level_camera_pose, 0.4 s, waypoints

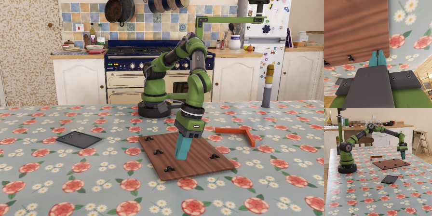R 59 374 711, -22 97 -7, 31 0 -95, 6. Camera 433, 0 31 95, 100 -1 0
R515594428478597493531500405006

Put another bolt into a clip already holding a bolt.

R515597427478597493531500405000
